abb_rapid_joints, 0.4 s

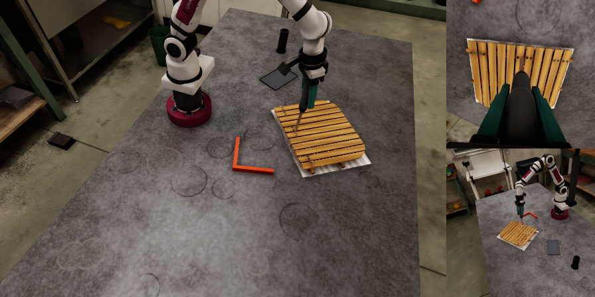R joints 0 19 107 -6 53 -55, 409 22 184, 15 10 -98, -58 82 0, 34. Camera 403 -648 745, -23 56 -79, 93 38 0
MoveAbsJ [0.4,19.4,106.6,-5.8,53.1,-55.1], vmax, fine, tool0;
g_MoveTo 34.4;

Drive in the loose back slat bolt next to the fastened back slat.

MoveAbsJ [0.4,20.4,107.8,-4.7,50.6,-54.9], vmax, fine, tool0;
g_MoveTo 24.5;
